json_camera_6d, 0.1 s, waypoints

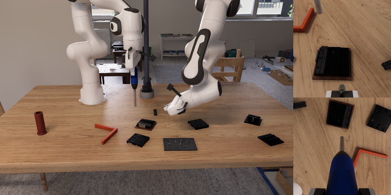R -62 -128 1168, 2 92 38, -14 38 -91, 35. L 104 52 1233, -83 34 44, 33 -35 88, 2. Camera 631, 0 -92 -38
{"right": {"position": [-0.062, -0.128, 1.168], "rotation": [0.990, 0.038, -0.137, -0.141, 0.383, -0.913], "gripper": 0.035}, "left": {"position": [0.104, 0.052, 1.233], "rotation": [-0.453, -0.873, -0.179, 0.327, -0.350, 0.878], "gripper": 0.002}}

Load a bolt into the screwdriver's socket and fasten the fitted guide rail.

{"right": {"position": [-0.019, -0.145, 1.162], "rotation": [0.990, 0.038, -0.136, -0.140, 0.383, -0.913], "gripper": 0.000}, "left": {"position": [0.101, 0.046, 1.240], "rotation": [-0.264, -0.909, -0.321, 0.135, -0.365, 0.921], "gripper": 0.005}}
